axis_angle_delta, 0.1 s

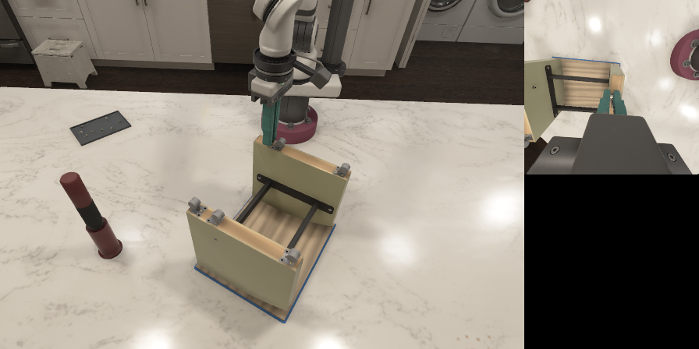R 306 -72 208, -1 0 -100, -87 50 1, 6. Camera 796 -96 610, -69 2 -72, -1 100 4

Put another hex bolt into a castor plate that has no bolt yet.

position: 0.0 0.1 -0.2; gripper: 0.0
